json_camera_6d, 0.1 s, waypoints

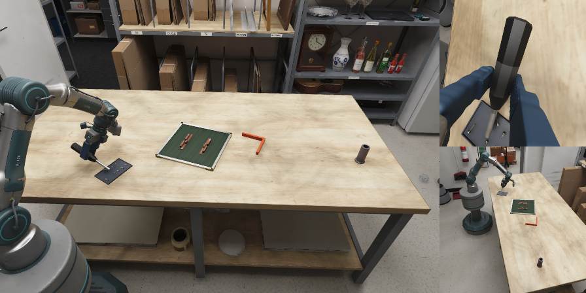R -619 38 1313, -48 78 39, 27 -30 92, 33. Base. Camera 926, 1 -77 -63
{"arm": {"position": [-0.619, 0.038, 1.313], "rotation": [-0.836, -0.544, 0.065, 0.265, -0.297, 0.917], "gripper": 0.033}, "base": [0.000, 0.000, 0.000]}

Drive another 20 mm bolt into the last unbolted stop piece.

{"arm": {"position": [-0.610, 0.048, 1.316], "rotation": [-0.835, -0.546, 0.066, 0.265, -0.296, 0.918], "gripper": 0.001}, "base": [0.000, 0.000, 0.000]}
